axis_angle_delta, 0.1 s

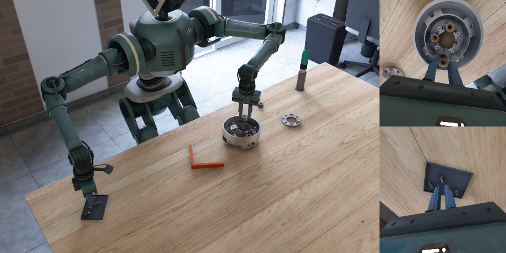R 350 -599 35, 0 0 -100, 97 -25 0, 11. L 414 124 103, 0 1 -100, -87 -49 -1, 26. Base. Camera 1354 -945 1130, -61 50 -61, 64 77 -2

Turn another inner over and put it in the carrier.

left position: -0.1 -0.1 -0.9; rotation: -0.44 0.55 -0.71 0.3; gripper: 1.6
